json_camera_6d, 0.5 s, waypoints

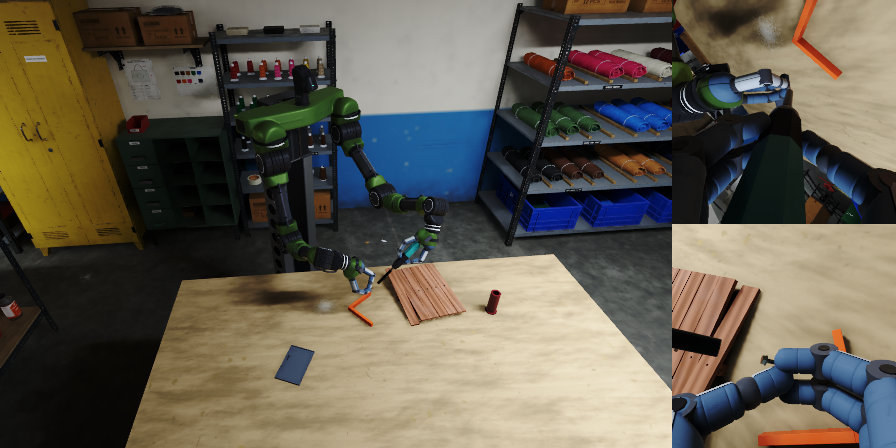R 135 267 1559, 59 80 15, -72 60 -35, 0, tips 0 -3 127, 12 3 130, -12 2 129. L 267 134 1535, -74 66 11, 66 75 -5, 18, tips 0 17 144, 12 -18 147, -12 -18 146. Base. Camera 2000, -1 -82 -57
{"right": {"position": [0.135, 0.267, 1.559], "rotation": [0.371, -0.099, -0.923, -0.719, 0.598, -0.353], "gripper": 0.000, "thumb": [0.000, -0.003, 0.127], "index": [0.012, 0.003, 0.130], "middle": [-0.012, 0.002, 0.129]}, "left": {"position": [0.267, 0.134, 1.535], "rotation": [0.110, -0.037, 0.993, 0.663, 0.748, -0.045], "gripper": 0.018, "thumb": [0.000, 0.017, 0.144], "index": [0.012, -0.018, 0.147], "middle": [-0.012, -0.018, 0.146]}, "base": [0.000, 0.000, 0.000]}

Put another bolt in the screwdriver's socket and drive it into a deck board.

{"right": {"position": [0.141, 0.262, 1.561], "rotation": [0.380, -0.118, -0.918, -0.697, 0.616, -0.367], "gripper": 0.000, "thumb": [0.000, 0.003, 0.123], "index": [0.012, -0.002, 0.127], "middle": [-0.012, -0.003, 0.126]}, "left": {"position": [0.264, 0.133, 1.532], "rotation": [0.106, -0.026, 0.994, 0.658, 0.752, -0.050], "gripper": 0.003, "thumb": [0.000, -0.007, 0.132], "index": [0.012, 0.003, 0.138], "middle": [-0.012, 0.002, 0.138]}, "base": [0.000, 0.000, 0.000]}
